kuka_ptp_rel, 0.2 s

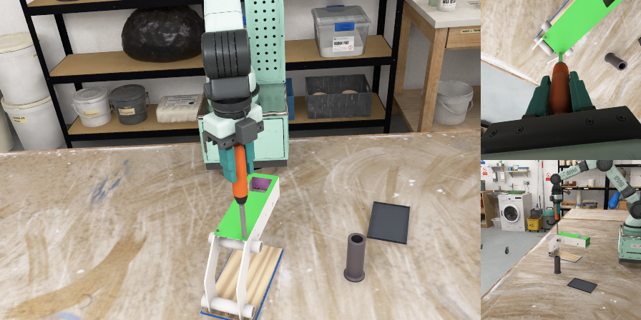R joints -5 33 -1 80 1 67 -35, 542 19 1108, 0 1 -100, -65 76 1, 29. Camera 1247 88 1579, -84 -8 -54, -4 100 -8

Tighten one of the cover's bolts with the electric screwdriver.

GRIP(0.3)
